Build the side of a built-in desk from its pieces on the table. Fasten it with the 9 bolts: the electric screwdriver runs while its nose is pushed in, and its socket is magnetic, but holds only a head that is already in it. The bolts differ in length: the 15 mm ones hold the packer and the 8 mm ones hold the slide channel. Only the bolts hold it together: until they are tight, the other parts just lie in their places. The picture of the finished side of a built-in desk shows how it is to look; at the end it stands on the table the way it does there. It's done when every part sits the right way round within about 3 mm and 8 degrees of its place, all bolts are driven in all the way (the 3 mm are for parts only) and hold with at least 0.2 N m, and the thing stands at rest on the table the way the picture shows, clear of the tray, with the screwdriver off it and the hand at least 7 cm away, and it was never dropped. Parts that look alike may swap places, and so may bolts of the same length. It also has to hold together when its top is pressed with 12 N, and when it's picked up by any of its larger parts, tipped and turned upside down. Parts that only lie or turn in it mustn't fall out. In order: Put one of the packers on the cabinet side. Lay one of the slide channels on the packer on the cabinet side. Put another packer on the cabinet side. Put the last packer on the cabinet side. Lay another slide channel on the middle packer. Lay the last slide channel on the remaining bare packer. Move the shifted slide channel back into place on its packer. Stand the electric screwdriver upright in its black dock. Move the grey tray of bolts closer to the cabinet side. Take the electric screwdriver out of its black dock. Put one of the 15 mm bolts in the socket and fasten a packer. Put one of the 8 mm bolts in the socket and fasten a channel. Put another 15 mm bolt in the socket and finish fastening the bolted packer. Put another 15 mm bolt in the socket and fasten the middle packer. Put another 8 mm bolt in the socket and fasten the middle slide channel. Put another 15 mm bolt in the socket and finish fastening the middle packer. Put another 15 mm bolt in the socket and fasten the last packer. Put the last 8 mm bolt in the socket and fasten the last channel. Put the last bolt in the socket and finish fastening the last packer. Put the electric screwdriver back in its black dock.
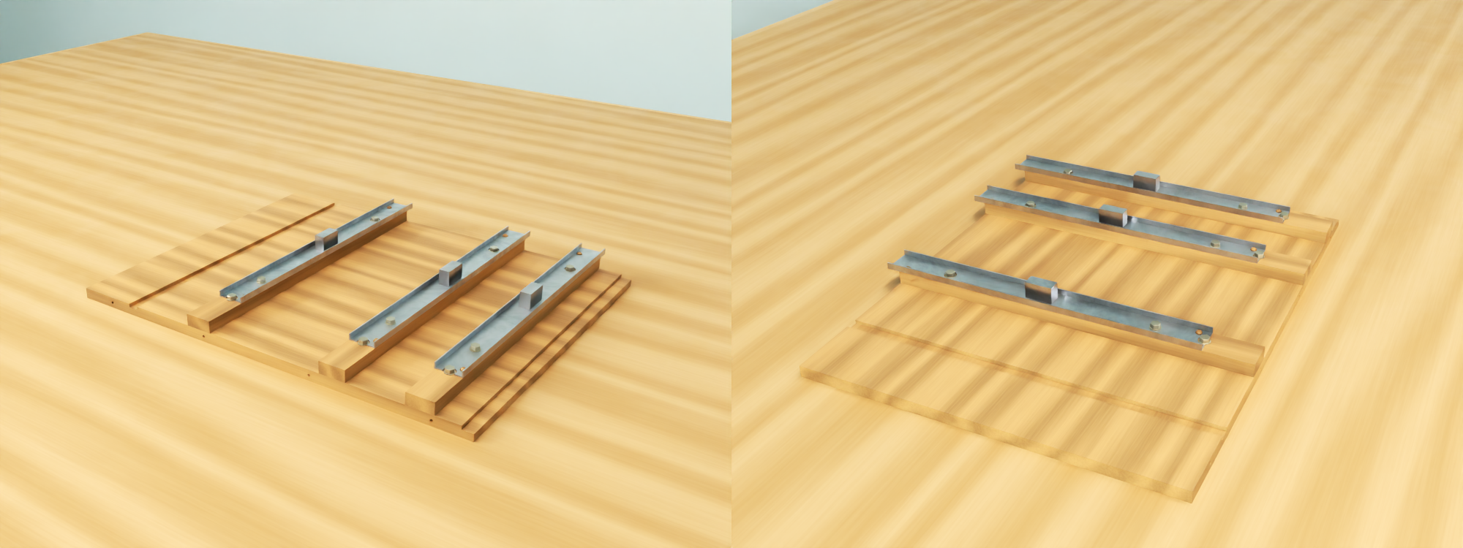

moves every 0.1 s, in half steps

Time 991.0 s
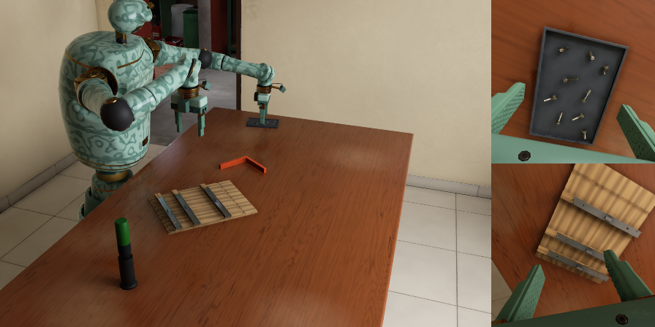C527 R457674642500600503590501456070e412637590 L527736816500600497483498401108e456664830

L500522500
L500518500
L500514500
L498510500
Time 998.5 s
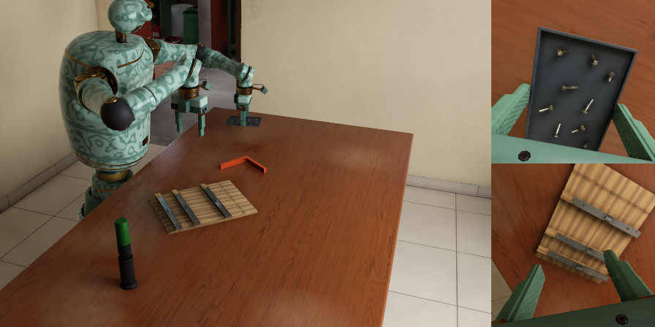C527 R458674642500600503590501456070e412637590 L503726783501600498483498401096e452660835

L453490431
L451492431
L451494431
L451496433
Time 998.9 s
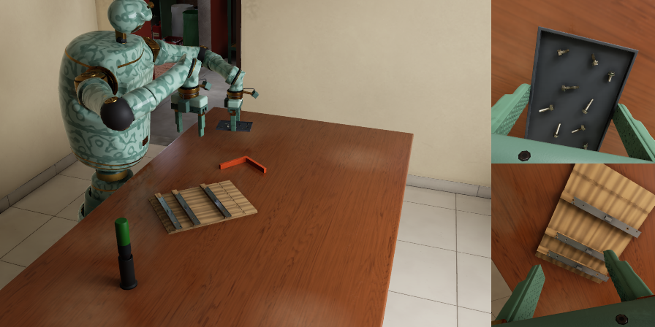C527 R458674642500600503590501456070e412637590 L494726771501600498483498401096e455662832

L451496433
L449494431
L449494433
L451494433
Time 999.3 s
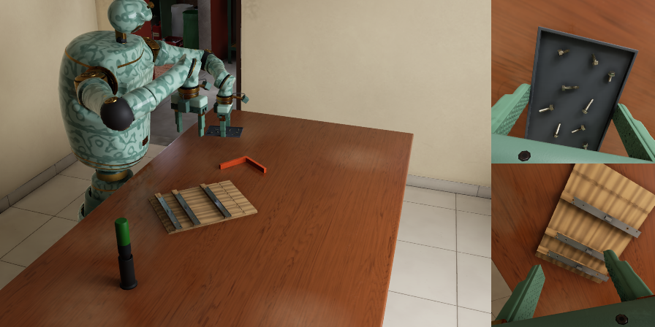C527 R458674642500600503590501456070e412637590 L482726754501600498483498401096e461664824

L451494435
L451494435
L453498437
L455504443
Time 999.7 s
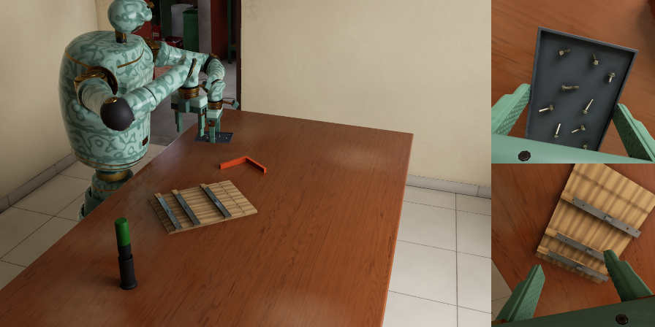C527 R458674642500600503590501456070e412637590 L473726742501600497483498401096e467666813

L465516455
L474528468
L482534480
L490532490
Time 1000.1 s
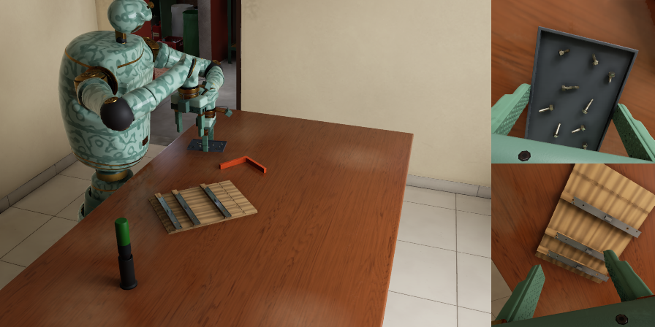C527 R458674642500600503590501457070e412637590 L466733733500600497483498401096e468672806

L496528496
L498524500
L500518502
L498512502
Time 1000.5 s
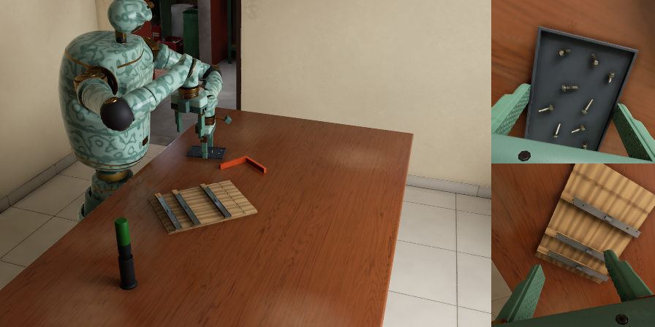C527 R458674642500600503590501457070e412637590 L466740732500600497483497401096e466676805

L500504500
hold
hold
hold
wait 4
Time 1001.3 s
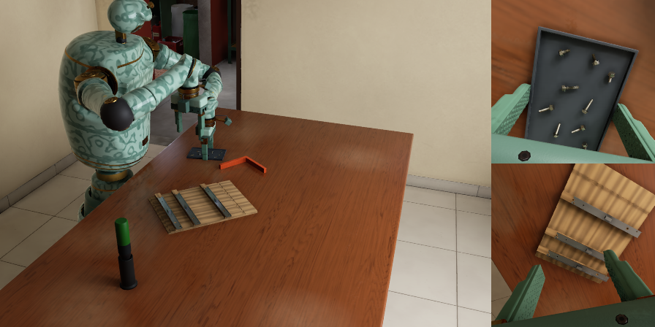C527 R458674642500600503590501456070e412637590 L466741732500600497483498401096e466677805

L498494500500500500514
L498500500
hold
L498500502
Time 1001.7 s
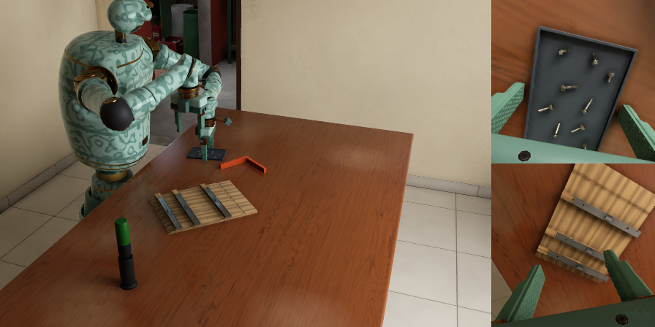C527 R457674642500600503590501456070e412637590 L466741732500600497483497401110e466677805

L500496502
L500482500
L498466500
L498448500
